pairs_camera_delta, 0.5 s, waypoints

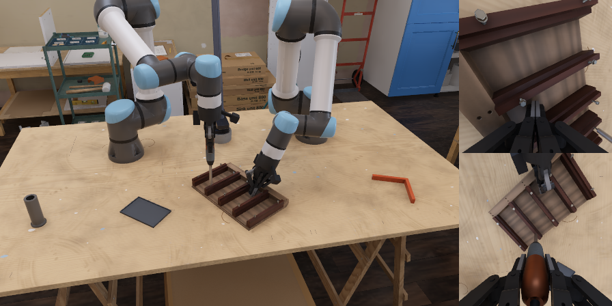R -64 -30 1258, 0 84 54, 3 54 -84, 30. L 87 132 1341, -38 85 36, -85 -17 -50, 0. Camera 1615, 1 -85 -53

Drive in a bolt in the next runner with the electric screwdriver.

R: position x=+0 y=+4 z=+3 rotation rx=-0.1 ry=+0.1 rz=+0.0 grip=-10 | L: position x=+1 y=+5 z=+4 rotation rx=+0.3 ry=+0.0 rz=-0.1
